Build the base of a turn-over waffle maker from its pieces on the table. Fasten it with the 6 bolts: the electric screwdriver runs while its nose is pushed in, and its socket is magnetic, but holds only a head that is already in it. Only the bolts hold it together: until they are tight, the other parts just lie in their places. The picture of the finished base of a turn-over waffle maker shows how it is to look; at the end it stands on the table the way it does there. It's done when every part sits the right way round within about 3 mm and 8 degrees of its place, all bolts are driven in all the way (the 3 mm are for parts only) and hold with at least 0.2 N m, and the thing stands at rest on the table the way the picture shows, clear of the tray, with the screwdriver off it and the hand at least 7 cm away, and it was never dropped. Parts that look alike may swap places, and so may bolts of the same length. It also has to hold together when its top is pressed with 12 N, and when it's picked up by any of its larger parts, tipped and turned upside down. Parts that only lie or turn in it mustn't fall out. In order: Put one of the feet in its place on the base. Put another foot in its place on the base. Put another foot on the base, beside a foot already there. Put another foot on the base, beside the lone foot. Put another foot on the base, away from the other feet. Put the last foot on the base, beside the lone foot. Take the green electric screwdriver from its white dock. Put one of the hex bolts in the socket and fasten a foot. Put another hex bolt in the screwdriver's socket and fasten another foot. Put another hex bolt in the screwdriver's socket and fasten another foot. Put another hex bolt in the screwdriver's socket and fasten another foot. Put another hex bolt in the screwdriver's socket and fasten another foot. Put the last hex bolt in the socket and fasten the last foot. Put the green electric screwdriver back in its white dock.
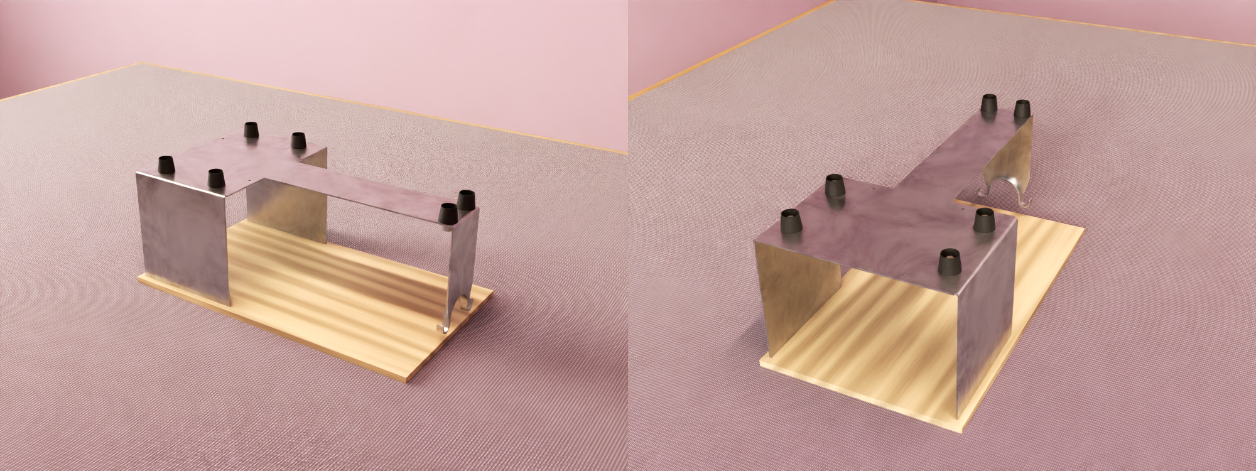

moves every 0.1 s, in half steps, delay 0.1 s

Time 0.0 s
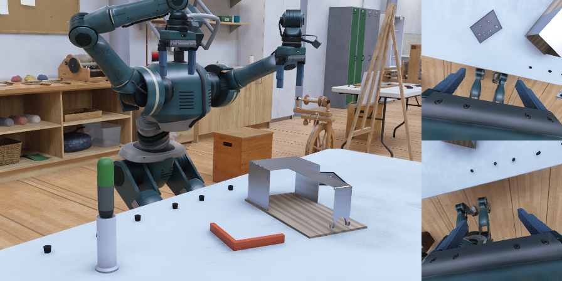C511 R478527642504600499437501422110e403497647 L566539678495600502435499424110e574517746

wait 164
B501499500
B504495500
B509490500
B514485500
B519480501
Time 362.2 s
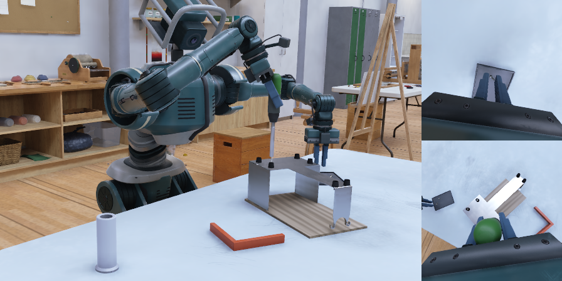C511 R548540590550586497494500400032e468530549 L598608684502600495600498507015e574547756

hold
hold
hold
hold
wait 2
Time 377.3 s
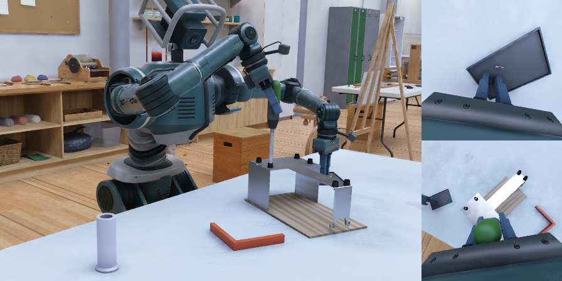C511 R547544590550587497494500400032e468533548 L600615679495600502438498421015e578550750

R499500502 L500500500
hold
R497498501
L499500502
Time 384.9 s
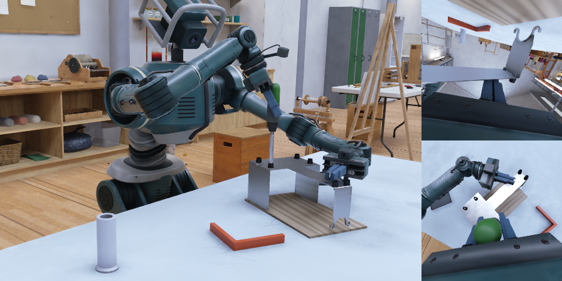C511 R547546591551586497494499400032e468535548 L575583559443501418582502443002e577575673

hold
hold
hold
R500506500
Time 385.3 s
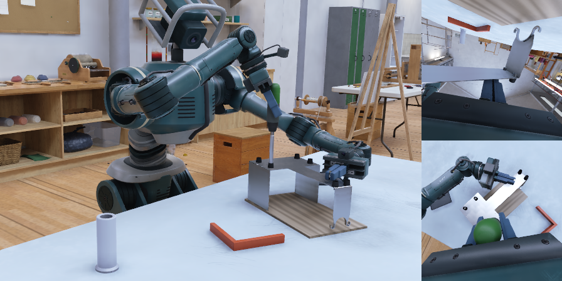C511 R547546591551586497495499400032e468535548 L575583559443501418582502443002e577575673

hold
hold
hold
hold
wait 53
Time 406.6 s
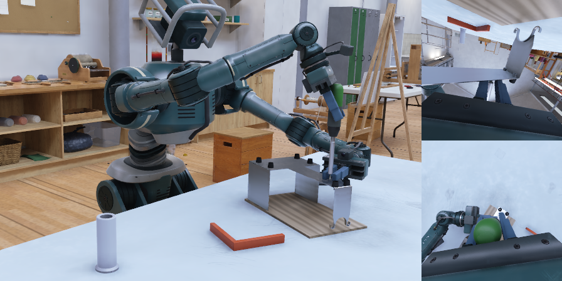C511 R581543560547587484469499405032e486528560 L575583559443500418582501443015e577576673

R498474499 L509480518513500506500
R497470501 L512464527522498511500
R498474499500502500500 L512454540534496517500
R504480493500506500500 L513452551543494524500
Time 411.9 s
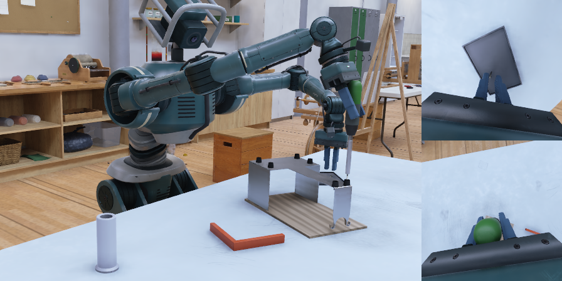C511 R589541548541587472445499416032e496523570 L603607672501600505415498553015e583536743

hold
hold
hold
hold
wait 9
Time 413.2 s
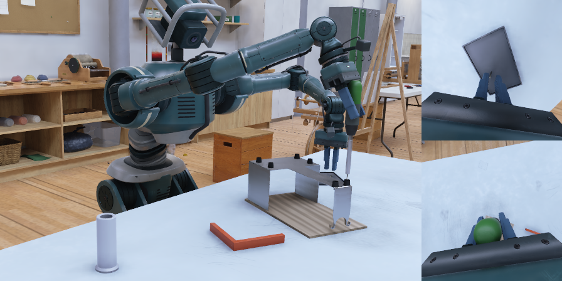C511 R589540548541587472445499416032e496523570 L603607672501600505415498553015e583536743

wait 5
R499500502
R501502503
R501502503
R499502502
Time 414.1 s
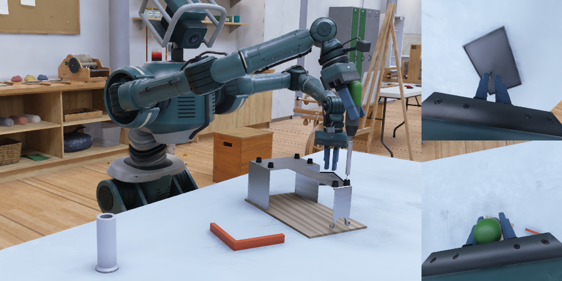C511 R589541548541587472445499416032e496523570 L603607672501600505415498553015e583536743

hold
R500502500
hold
R500500500
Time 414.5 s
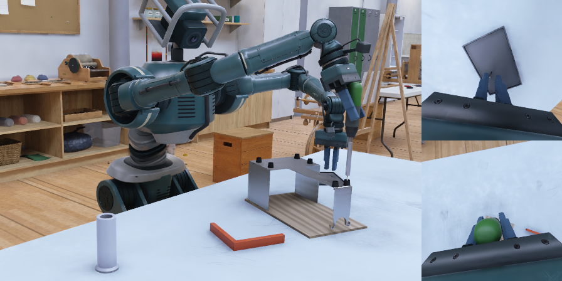C511 R589542548541587472445499416032e496523570 L603607672501600505415498553015e583536743

hold
R497500501
R500500500
hold
R500498500
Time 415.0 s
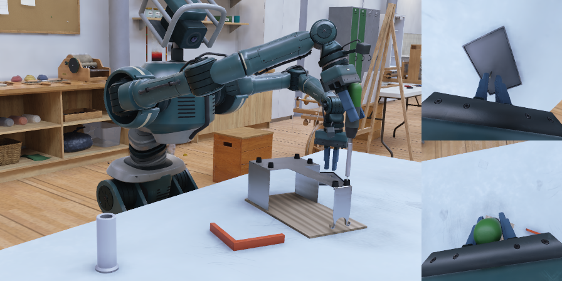C511 R589542548541587472445499416032e496524570 L603607672501600505415498553015e583536743

R499498504
hold
R497500501
R498500499
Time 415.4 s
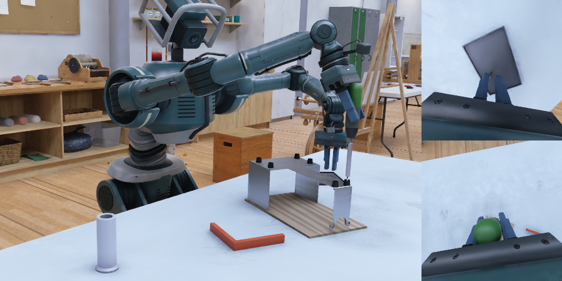C511 R589542549541587472445499416032e496524570 L603607672501600505415498553015e583536743

R499500497
hold
hold
hold
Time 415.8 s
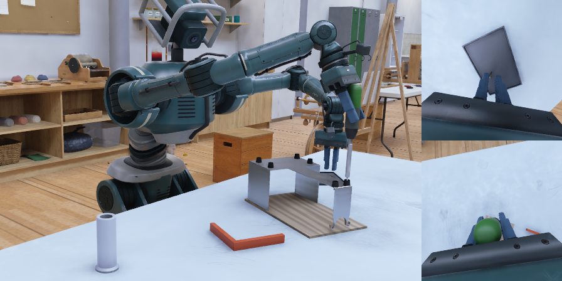C511 R589543548541587472445499416032e495524570 L603607672501600505415498553015e583536743

R499500502
hold
R500498500
hold
hold
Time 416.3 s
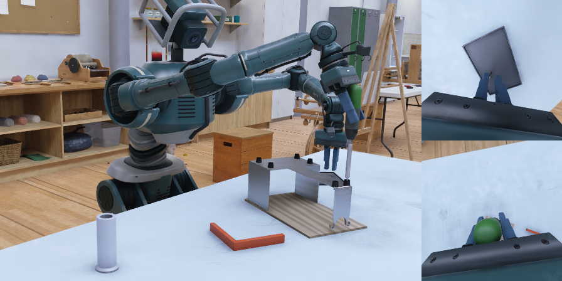C511 R589543548541587472445499416032e495524569 L603607672501600505415498553015e583536743

Re493484502
hold
hold
hold
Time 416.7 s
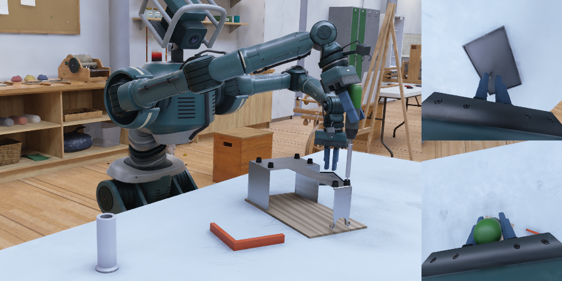C511 R589543548541587472445499416032e495522570 L603607672501600505415498553015e583537743

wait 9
R499502502 L500504500
R499506502 L501508498
R500506500 L501514498
R500504500 L501518498
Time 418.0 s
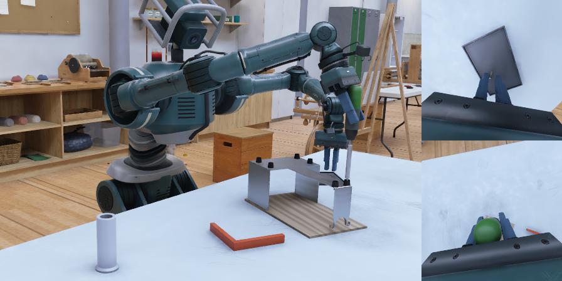C511 R589543549541587472445499416032e494523569 L603608672501600505415498553015e583537742

L503520499
R499500502 L503520499
L500516500
R499500502 L500512500
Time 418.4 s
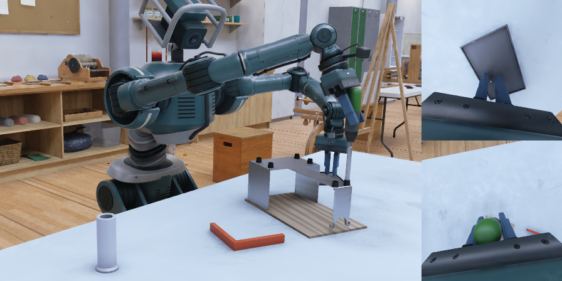C511 R589544549541587472445499416032e494523569 L604612672501600505415498553015e583538741

L500506500
R499498502 L500504500
hold
R497498501 L500502500500500500492
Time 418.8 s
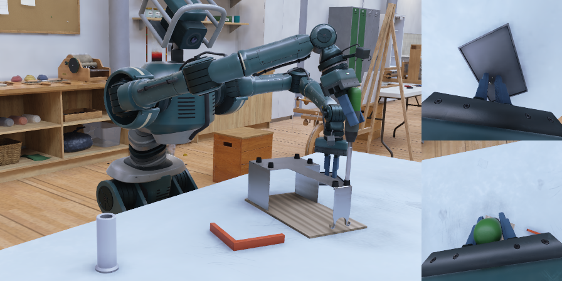C511 R589545549541587472445499416032e494523569 L604614672501600505415498553015e584538741

hold
R498498499502502501500
hold
R498498499
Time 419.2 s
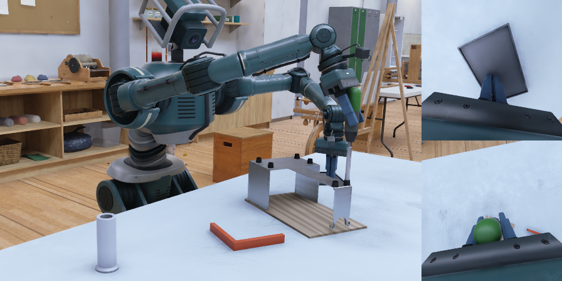C511 R589545549541587472445499417032e494523569 L604615672501600505415498553004e584538741

R501498498
L501498503
R502498501 L503498505
R501498503
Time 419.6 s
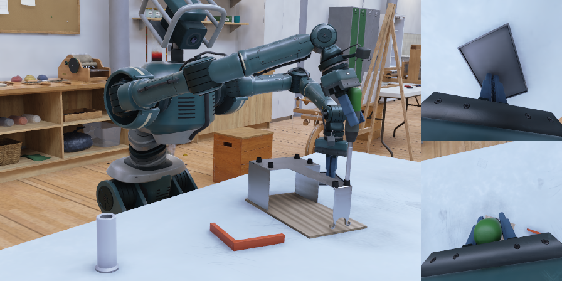C511 R589545548541587472445499417032e495523569 L604615672501600505415498553004e584538741

L501502503
L500502500
R497498501
hold
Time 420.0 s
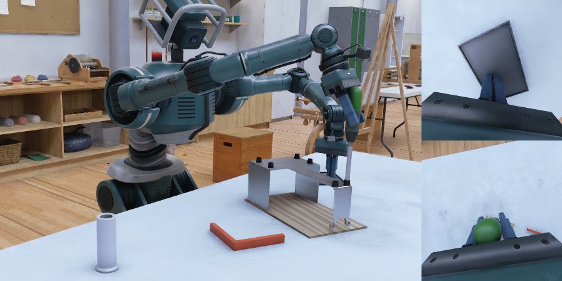C511 R589545549541587472445499417032e495523570 L604615673501600505415498553004e583538741

hold
L500500500500500500495
R500498500
hold
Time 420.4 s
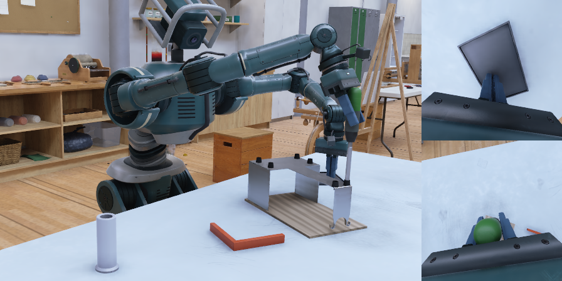C511 R589545549541587472445499417032e494523569 L604615672501600505415498553003e583538741

hold
hold
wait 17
R500502500 L500494500
R500506500 L501486498500502500500
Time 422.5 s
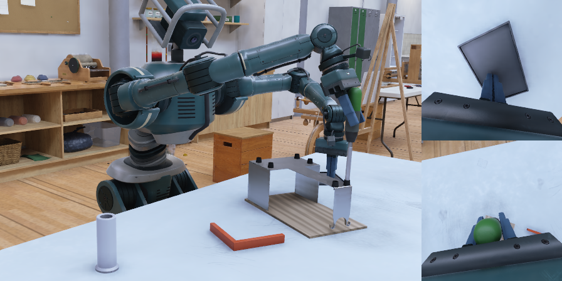C511 R589545548541587472445499417032e495523569 L604615673501600505415498553002e583538741

R500508500 L499472497497508501500
R498510499 L497462495494514504500
L495450488489524507500
R500510500500500500500 L496440480487536508500
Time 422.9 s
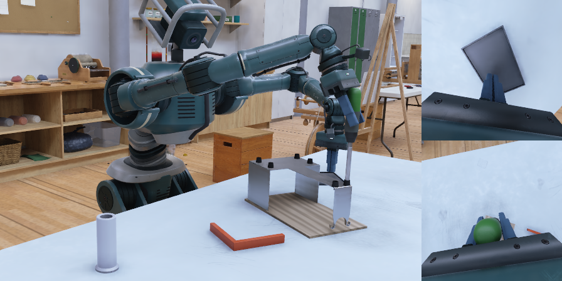C511 R589545549541587472445499417032e494523569 L604609672500600503418498558002e583538743

L493436470480544508500
L487440462476550509500
L486444453475554507500e502484492
L487448443473554506500
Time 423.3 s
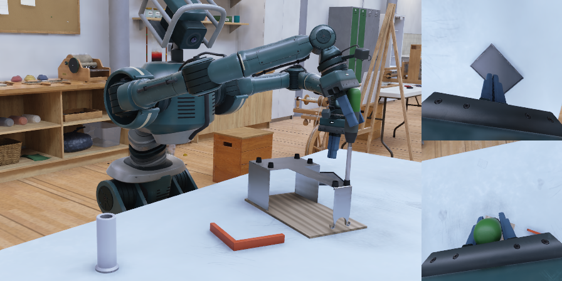C511 R589545549542586471445499417032e494523568 L602595665492599488444505583002e582536744

L486454434470552503500
R501510496 L481462429468552502500
L480468426466550500500
L480470424465548497500
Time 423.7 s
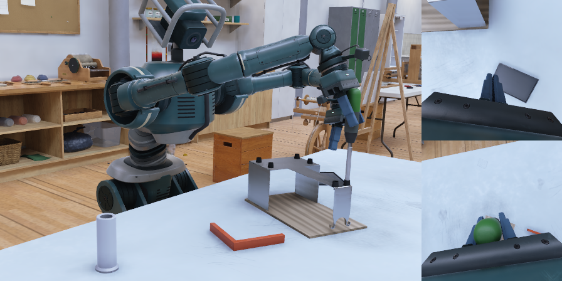C511 R589545549542586472445499417032e494523568 L598585651482594472480525595002e584534739

R503510499 L480474424464548495500
L480476424463548492500
L478480426461546491500
R501510498 L477480427459544489500
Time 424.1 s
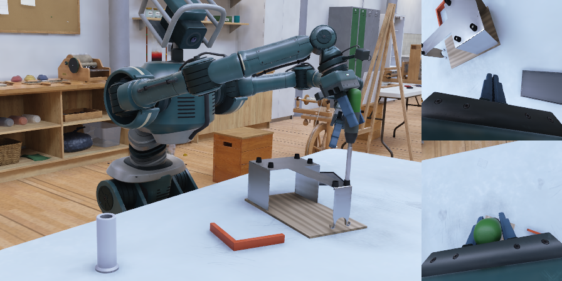C511 R589545549541587472445499417032e494523569 L594580635473585456515549586002e587534731

L477480427459542489500e509508465
L480480424458540486500
R503510499 L484482421457538484500
R502510501 L482486420455536483500
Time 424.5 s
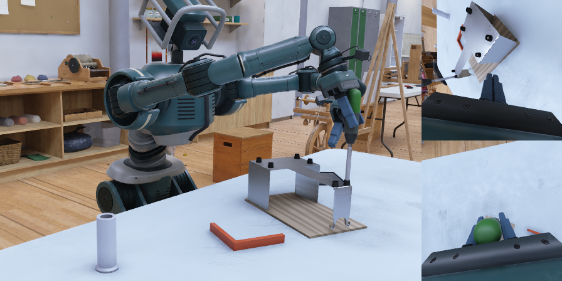C511 R589546549542586472445499417032e494524569 L590576621465574443540567562002e590537722

L479490422454536481500
L476492425454534481500
R501510498 L478492426452530480500
L482494427451528478500
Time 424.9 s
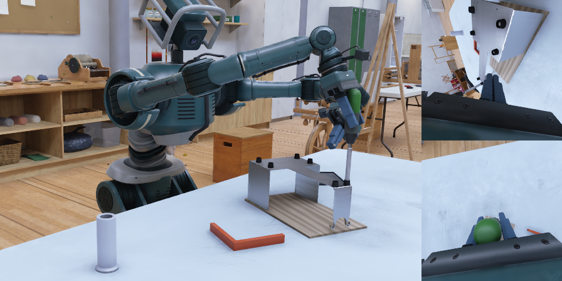C511 R589546549541586471445499417032e494524569 L585573602456556430564574519002e592543712

L482496427451526476500
R503510499 L480496426451524476500
L480498424449522475500
L480500424449520475500
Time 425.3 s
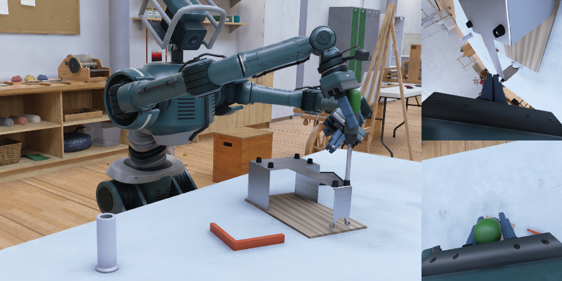C511 R589546549541586471445499417032e494524569 L581572586449537422576561480002e591553701

R502510501 L480506424448516473500
L482510425448512473500
R503510499 L482516431450510473500
L482522438452508474500
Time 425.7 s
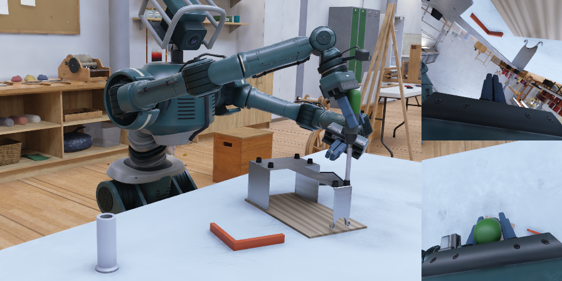C511 R589546549541586471445499417032e494524569 L577573569445517418581532452002e587565686

L487528449459506478500
R502510501 L492532461468504481500
L497532476481502487500
L499526489489500494500
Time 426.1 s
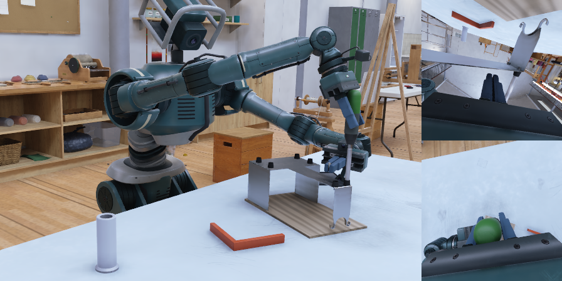C511 R589546549541586471445499417032e494524569 L574579559443503418582504443002e579575674

L501518496
L501512498
hold
hold
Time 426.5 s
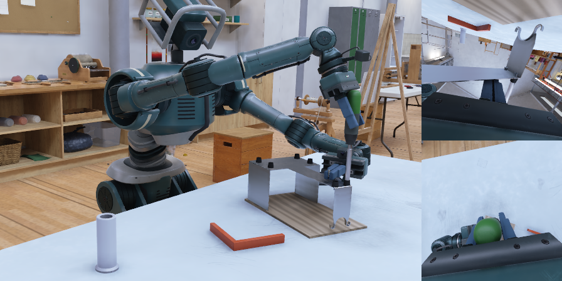C511 R589546549541586471445499417032e494524569 L574583558443501418582502443002e576577672

hold
L502500501
hold
hold
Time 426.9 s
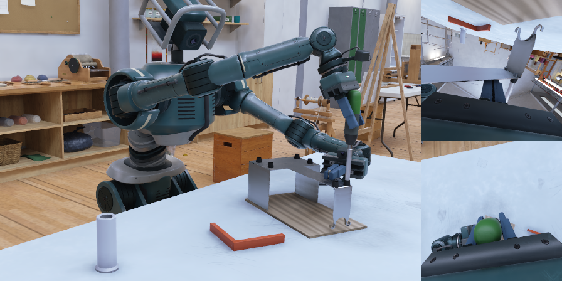C511 R589546549541586471445499417032e494524569 L574583559443501418582502443002e576577672

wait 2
R500510500
R500512500
hold
R503512499
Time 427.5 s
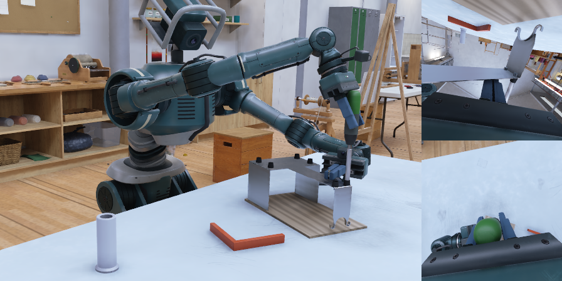C511 R589546549541586471445499417032e494525568 L574583559443501418582502443002e576577672

hold
hold
hold
hold
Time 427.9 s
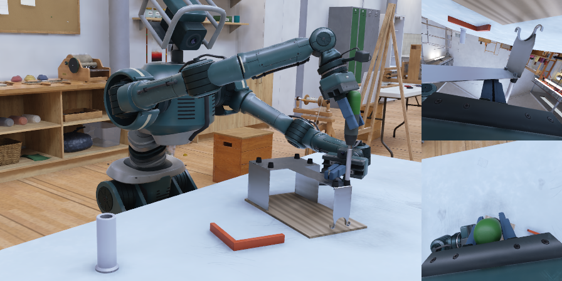C511 R589547549542586472445499416032e494525568 L574583559443501418582502443002e576577672

hold
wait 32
L500502500
R502508501 L500506500
R502504501 L501512503
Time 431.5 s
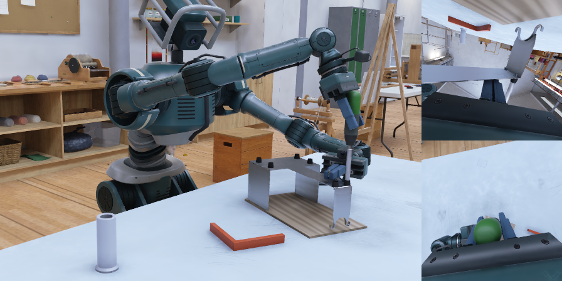C511 R589547549541586471445499417032e494525568 L574583559443501418582502443002e576577672

R503500499 L501510503
R503496499
R503486499 L500508500
R500474500
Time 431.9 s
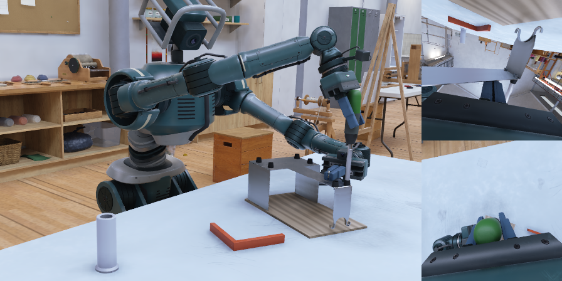C511 R589546549541587472445499417032e494524569 L574583559443500418582502443002e576578672

R499466504
R496478505
R487480513
R475474524
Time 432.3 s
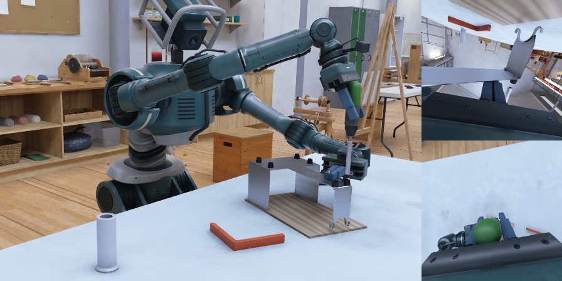C511 R589541550541587472445499417032e495522571 L574583559443500418582502443002e576578672

R467476531
R465486535502498501500
R470500526
R480510517
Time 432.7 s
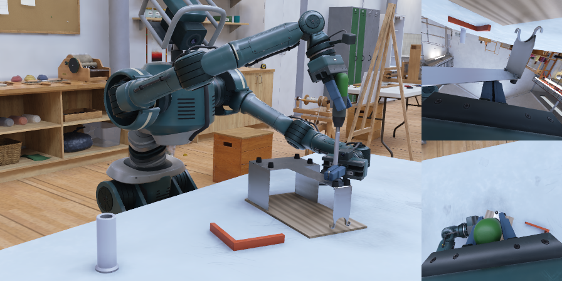C511 R582537556542586472445499416032e489520566 L574583559443500418582502443002e576578672

R491512508
R497510503
hold
hold
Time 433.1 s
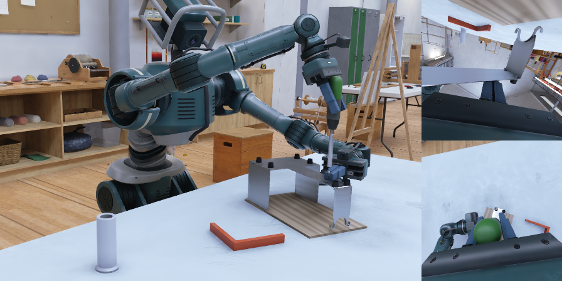C511 R580539558542587472445500416032e487521563 L574583559443500418582502443002e576578673

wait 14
R500502500
R503508499
R503512499
R503508499
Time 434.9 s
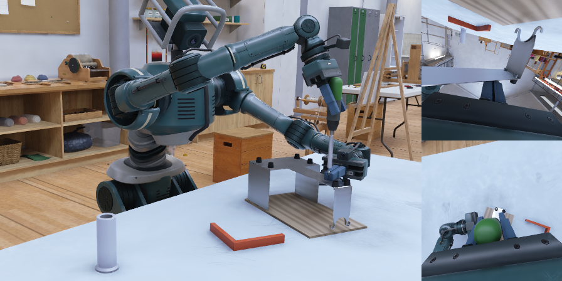C511 R580540558542587473445500416032e487521563 L574583559443500418582502443002e576578672

R501504498
R498506499
R497508501
R497510501
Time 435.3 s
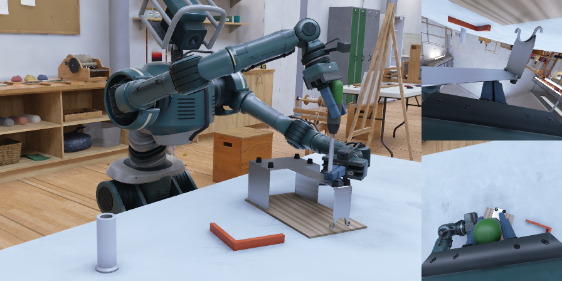C511 R580542558542587472445500416032e487522562 L574583559443500418582502443002e576578672

R499512502
R500512500
hold
hold
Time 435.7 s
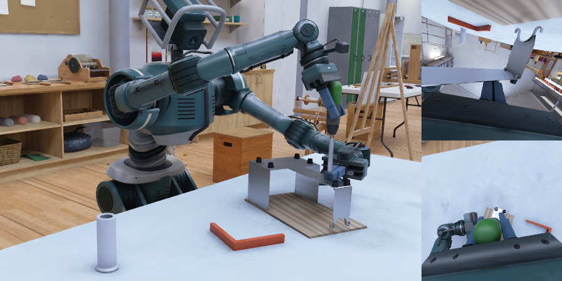C511 R580542558542586472446499416032e486523562 L574583559443500418582502443001e576578672

R500510500
hold
R501506498
R501504498
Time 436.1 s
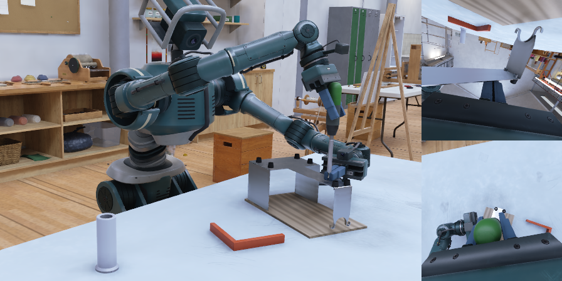C511 R580543558542586472446499416032e486523562 L574583559443500418582502443002e576578672

hold
R501502498
hold
hold
hold
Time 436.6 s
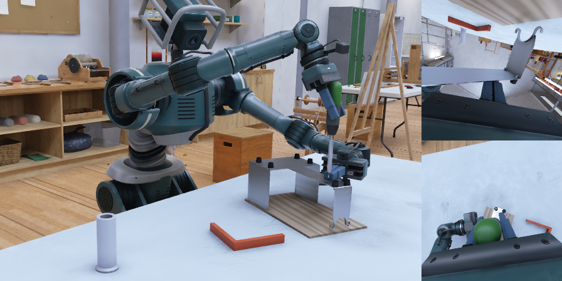C511 R580542558542587472445500416032e486523562 L574583559443500418582502443002e576578673

hold
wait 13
L500508500503500499514
L500508500503500499509
hold
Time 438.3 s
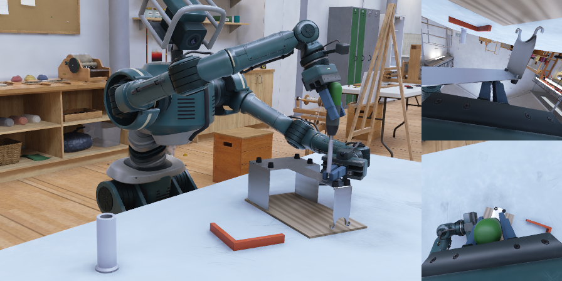C511 R580543558542587472445499416032e486523562 L574583559443500418582502443012e576578673

hold
hold
R500492500
R502486501
R502478501
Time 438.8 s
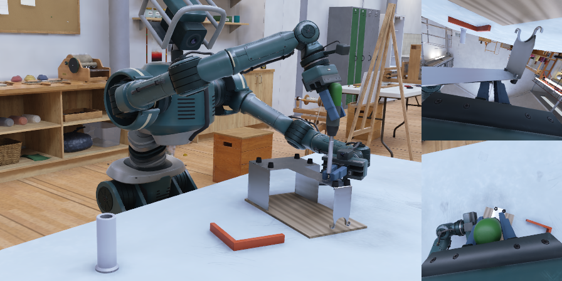C511 R580543558541587473445500416032e486523562 L574583559443500418582502443011e576578673

R500472500
R499474497
R499480496
R502486482
